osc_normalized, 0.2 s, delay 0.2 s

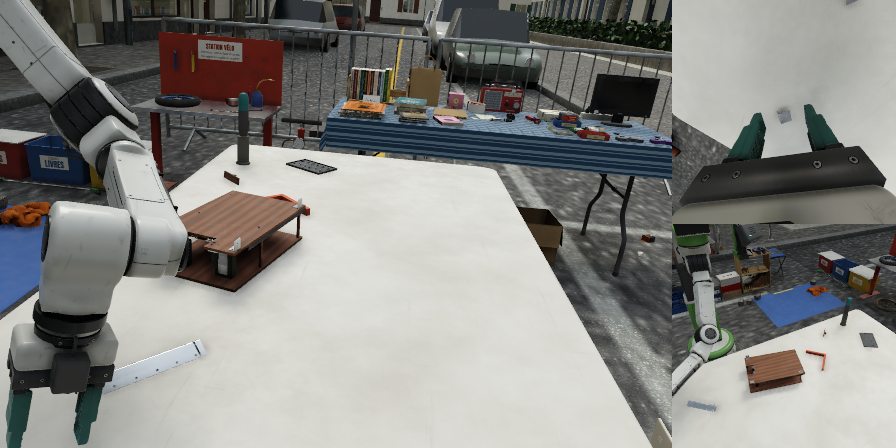R 703 -410 814, -19 -16 -97, 74 63 -25, 56. Base. Camera 1040 -853 1266, -8 93 -36, 99 12 7

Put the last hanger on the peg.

[-0.006, -0.026, -0.004, -0.008, 0.000, 0.006, -0.18, 0.000, 0.000, 0.000]
